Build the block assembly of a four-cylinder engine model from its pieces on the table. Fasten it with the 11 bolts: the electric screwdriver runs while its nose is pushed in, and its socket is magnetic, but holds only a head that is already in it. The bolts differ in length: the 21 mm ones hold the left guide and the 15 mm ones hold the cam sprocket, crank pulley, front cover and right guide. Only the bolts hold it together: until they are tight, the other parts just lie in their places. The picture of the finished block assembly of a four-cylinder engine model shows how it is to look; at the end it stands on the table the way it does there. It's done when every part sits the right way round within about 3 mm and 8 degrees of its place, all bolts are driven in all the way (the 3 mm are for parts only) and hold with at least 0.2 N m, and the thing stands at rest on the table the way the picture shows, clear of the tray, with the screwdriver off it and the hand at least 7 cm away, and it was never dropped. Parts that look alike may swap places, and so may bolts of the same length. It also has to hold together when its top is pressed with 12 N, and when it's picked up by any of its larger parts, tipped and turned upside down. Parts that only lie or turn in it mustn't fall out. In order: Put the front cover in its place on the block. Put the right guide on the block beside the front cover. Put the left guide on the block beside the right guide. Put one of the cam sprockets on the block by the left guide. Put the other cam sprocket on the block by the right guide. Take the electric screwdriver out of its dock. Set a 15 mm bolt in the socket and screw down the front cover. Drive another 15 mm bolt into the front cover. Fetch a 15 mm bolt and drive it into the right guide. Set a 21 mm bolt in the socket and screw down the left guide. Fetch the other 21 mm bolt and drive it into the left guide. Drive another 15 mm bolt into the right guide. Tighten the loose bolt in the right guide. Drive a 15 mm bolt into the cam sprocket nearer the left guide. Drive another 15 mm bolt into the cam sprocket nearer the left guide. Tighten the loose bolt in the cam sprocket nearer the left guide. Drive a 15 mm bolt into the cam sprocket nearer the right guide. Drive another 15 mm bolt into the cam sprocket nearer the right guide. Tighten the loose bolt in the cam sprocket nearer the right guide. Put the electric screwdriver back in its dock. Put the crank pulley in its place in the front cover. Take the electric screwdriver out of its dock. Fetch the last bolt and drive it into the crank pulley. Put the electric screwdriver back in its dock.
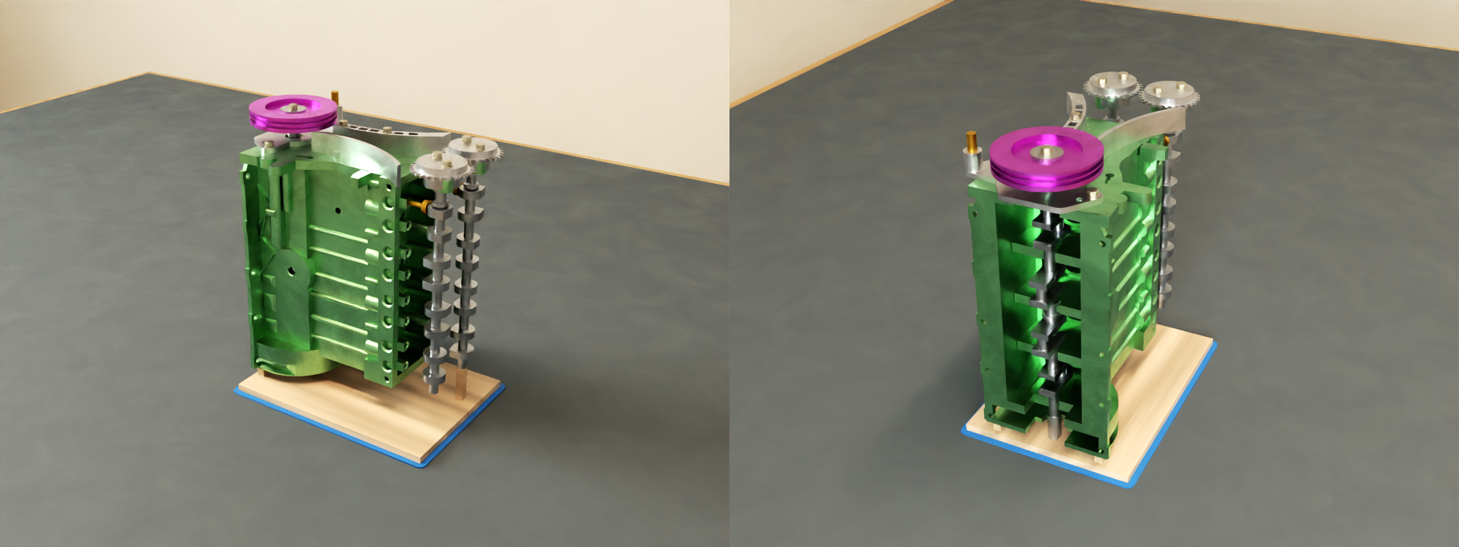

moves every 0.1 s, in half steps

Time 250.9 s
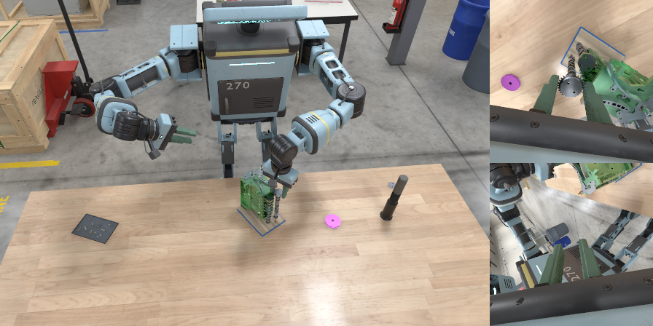C546 R458702471579551534448585492024e379693518 L530753453499600500419499559037e589688501

hold
L499502501
hold
hold
L500502500
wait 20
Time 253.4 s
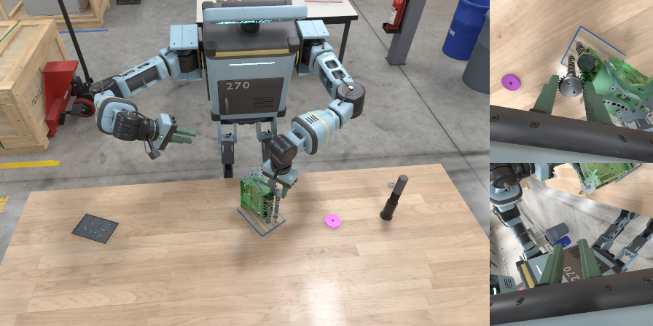C546 R458702471579551534448585492024e379693518 L529753453500600501420499559037e589688501

L500502500500500500514
L500502500500500500508
hold
hold
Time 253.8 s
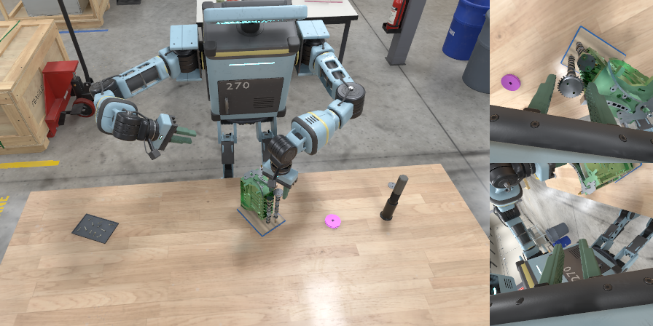C546 R458702471579551534448585492024e379693518 L529753453500600501420499559045e589688501

hold
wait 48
L500498500
L500492500
L500480503
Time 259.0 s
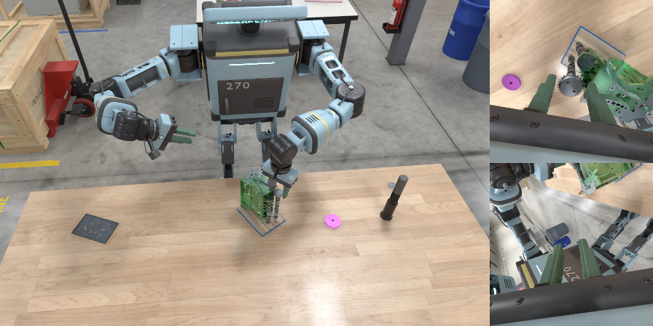C546 R458702471579551534448585492024e379693518 L529752453500600501420500559045e589688501

L500468503500500500515
L510462504
L521462506
L542474514
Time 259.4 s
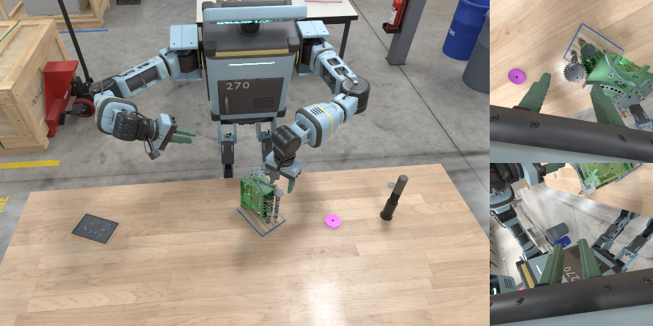C546 R458702471579551534448585492024e379693518 L533744455500600501420500560060e592684502

L559492519
L576508524
L583518528
L588524532500500500500
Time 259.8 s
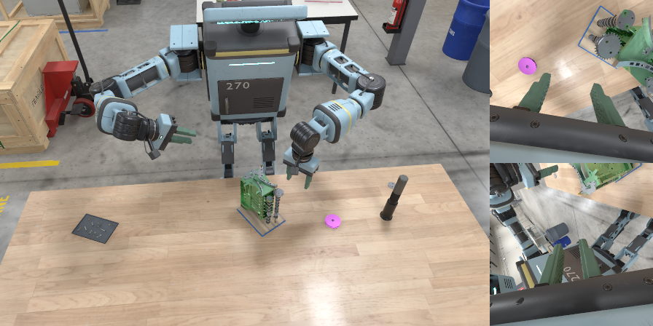C546 R458702471579551534448585492024e379693518 L547746459500600500420500559060e606684508

L589524533
L589526533e570504548
L588526532
L589526530
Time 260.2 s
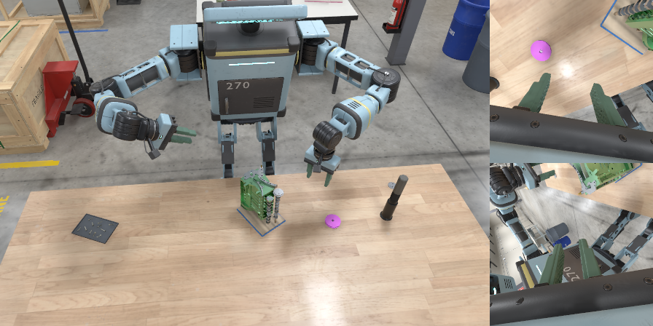C546 R458702471579551534448585492024e379693518 L566751466500600500420500559060e622685519

L590528529
L590528529
L587526529
L588526532
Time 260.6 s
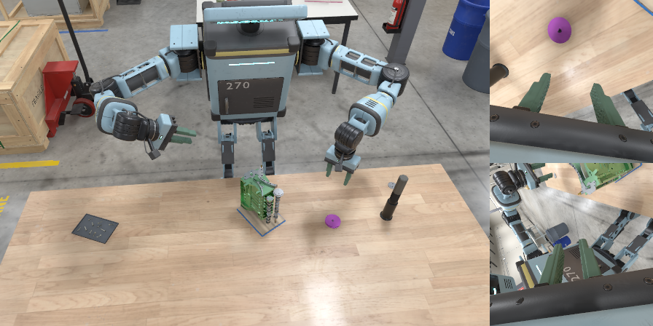C546 R458702471579551534448585492024e379693518 L588758474500600500420500559060e634688531

L585524532
L586526533e539500561
L588524532
L586522531
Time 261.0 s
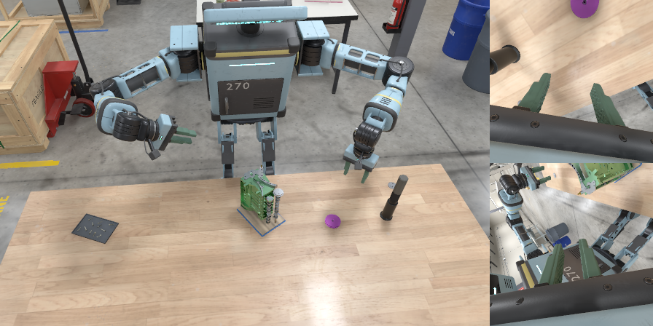C546 R458702471579551534448585492024e379693517 L606763481500600500420500559060e642689545

L585520529
L589522530
L589522530
L589524530
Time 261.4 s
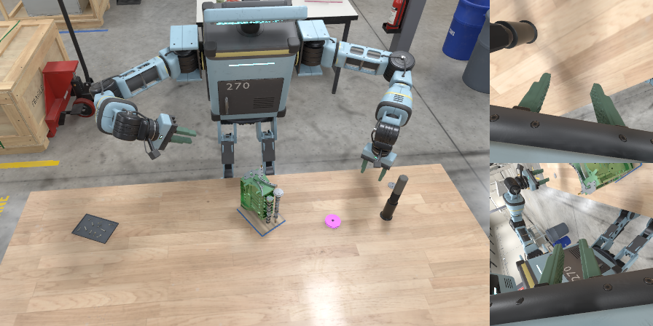C546 R458702471579551534448585492024e379693518 L623767487500600500420500560060e647690557

L589526530
L590526532
L590526532
L585524529
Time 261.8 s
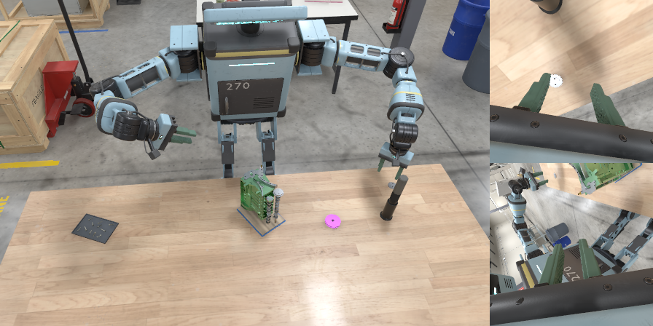C546 R458702471579551534448585492024e379693518 L645773494500600500420499559060e650691566

L573520524
L553514516
L533508511
L516504506
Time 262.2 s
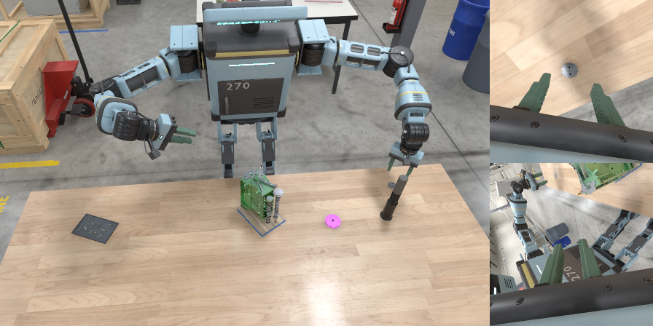C546 R458702471579551534448585492024e379693518 L655776498500600500420500559060e650692569

L506500503
hold
hold
hold
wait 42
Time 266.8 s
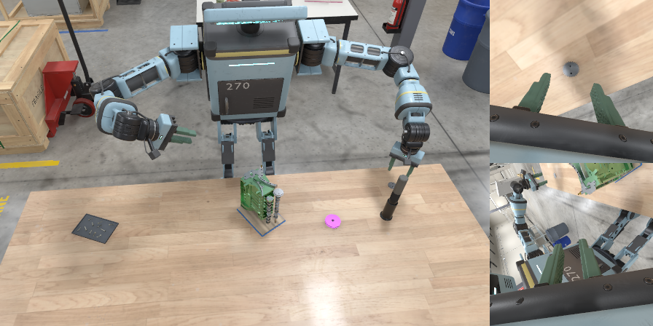C546 R458702471579551534448585492024e379693517 L655776498500600500420500559060e650691569

L500502500500500500494
L501510501
L503522503500502500500e498498493
L503538506500506500500
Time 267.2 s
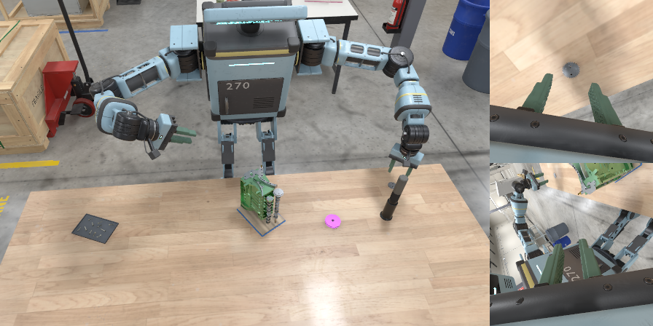C546 R458702471579551534448585492024e379693518 L656779498500600500420500560054e650692568

L503550508500508500500
L503560514500508500500
L505560510499506499500
L505554507499504499500
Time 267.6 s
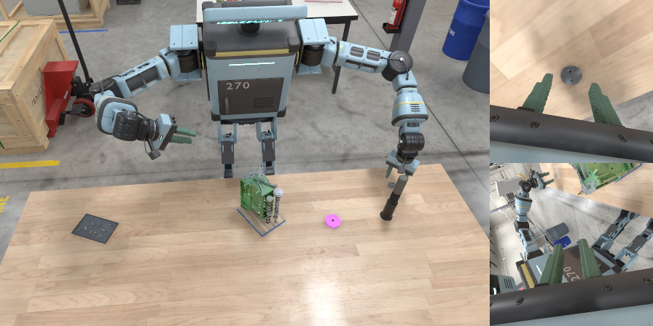C546 R458702471579551534448585492024e379693518 L657792500500600500424500564054e649694566

L501544501
L503532500
L503524500
L500516500
